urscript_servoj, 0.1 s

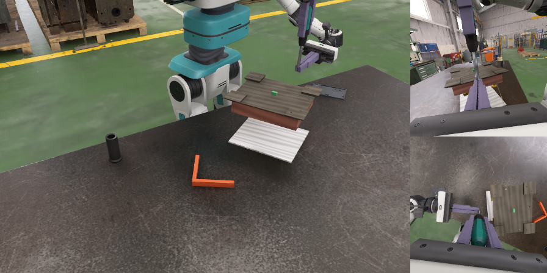R joints 108 11 -89 84 -74 96 74, 449 -2 352, 3 0 -100, 0 -100 0, 27. L joints 29 36 -41 91 -57 58 -82, 448 9 213, 0 -99 -15, -100 0 0, 1. Torso joints 409. Base. Camera 1045 -1125 802, -56 58 -59, 72 69 0
servoj([1.8922, 0.1927, -1.5495, 1.4625, -1.2908, 1.6815, 1.2851]) # right
rq_move(201) # right
servoj([0.5065, 0.6289, -0.7153, 1.5863, -0.9908, 1.0143, -1.4262]) # left
rq_move(253) # left
set_torso([0.409])
set_base([0.000, 0.000, 0.0000])

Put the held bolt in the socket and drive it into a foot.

servoj([1.8888, 0.1933, -1.5530, 1.4677, -1.2951, 1.6763, 1.2896]) # right
rq_move(255) # right
servoj([0.5013, 0.6267, -0.7099, 1.5859, -0.9810, 1.0153, -1.4342]) # left
rq_move(255) # left
set_base([0.000, 0.000, -0.0004])
